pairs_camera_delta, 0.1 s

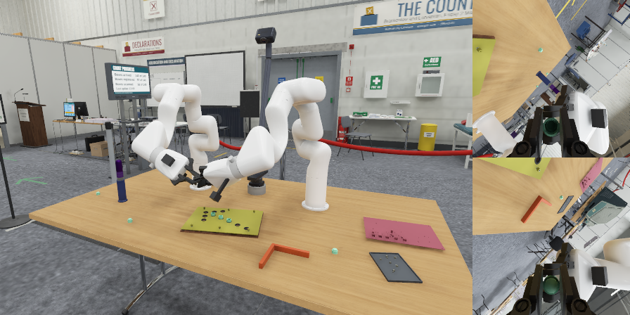R -162 74 1048, 83 47 -29, 55 -79 27, 19. L -125 82 1010, -82 31 47, -56 -58 -59, 18. Camera 547, -1 -97 -23

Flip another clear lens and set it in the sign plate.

R: position x=+0 y=+0 z=+0 rotation rx=-0.1 ry=+0.1 rz=+0.0 grip=+14 | L: position x=+0 y=+0 z=+0 rotation rx=+0.0 ry=+0.1 rz=-0.2 grip=-9
